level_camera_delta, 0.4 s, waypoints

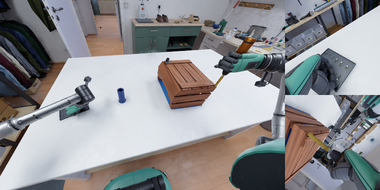R 366 206 429, -48 13 87, -86 15 -49, 0, tips 35 64 103, 20 37 68, 6 36 68, -9 32 64, -22 31 61. L -335 485 317, -2 97 23, 99 0 11, 0, tips 18 -39 106, 20 -52 108, 7 -44 64, -10 -42 57, -21 -41 52. Base. Head -14 37. Camera 1244, 3 74 68, 100 -4 0

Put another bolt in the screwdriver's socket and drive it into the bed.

R500504501501500501500t499501500i501509489m500510490r498511490l500511486 L500501501499499500500t500497499i500503498m500500500r500501500l501501501 B500500500
